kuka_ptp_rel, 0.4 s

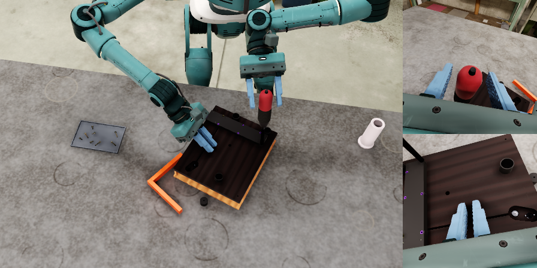R joints 88 53 -100 98 -82 34 -16, 555 -150 826, 41 57 -71, 82 -57 1, 11. L joints 106 14 -96 105 -142 86 90, 555 -16 1012, 91 -1 -41, -5 -100 -8, 56. Torso joints 270. Base. Camera 1154 -239 1830, -54 6 -84, 10 100 0

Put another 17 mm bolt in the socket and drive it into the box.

R: GRIP(11.4)
L: PTP_REL {A1 -0.29, A2 -0.07, A3 -0.20, A4 -0.41, A5 -0.37, A6 -0.35, A7 0.03}
